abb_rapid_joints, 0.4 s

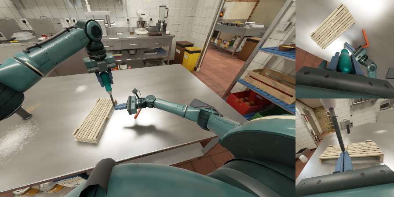R joints 45 30 -62 75 138 -36 90, 551 2 101, 27 95 -16, 96 -27 0, 2. L joints 94 3 -74 56 83 -106 63, 555 12 276, 0 0 -100, 19 -98 0, 35. Torso joints 362. Base. Head -21 42. Camera 108 -30 537, 69 -26 -67, -35 -93 0
T_ROB_R: MoveAbsJ [44.9,29.6,-61.9,75.2,137.6,-35.5,89.5], vmax, fine, tool0;
T_ROB_R: g_MoveTo 1.7;
T_ROB_L: MoveAbsJ [93.9,3.2,-73.7,55.6,83.4,-105.8,62.8], vmax, fine, tool0;
T_ROB_L: g_MoveTo 34.6;
Set_torso [362.2];
Set_base [0.0,0.0,0.0];
Set_head [-20.8,42.0];

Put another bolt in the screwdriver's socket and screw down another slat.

T_ROB_R: MoveAbsJ [45.7,30.3,-62.2,76.4,137.5,-35.1,90.9], vmax, fine, tool0;
T_ROB_R: g_MoveTo 0.3;
T_ROB_L: MoveAbsJ [95.4,3.2,-75.1,55.1,85.3,-105.3,57.0], vmax, fine, tool0;
T_ROB_L: g_MoveTo 0.0;
Set_torso [354.2];
Set_base [0.0,0.1,0.0];
